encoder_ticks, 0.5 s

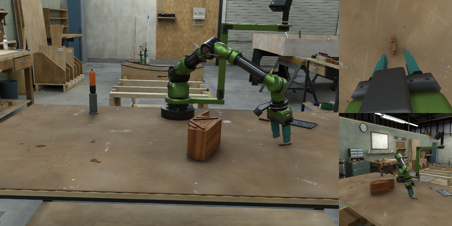R joints -25 57 30 65 -32 68 -84, 397 406 38, -10 22 -97, 92 40 0, 50. Camera 1688 -30 473, -97 -1 -26, -1 100 3
1763,2700,2387,2790,1682,2817,1094,50

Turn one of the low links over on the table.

1873,2724,2482,2847,1776,2728,1030,49
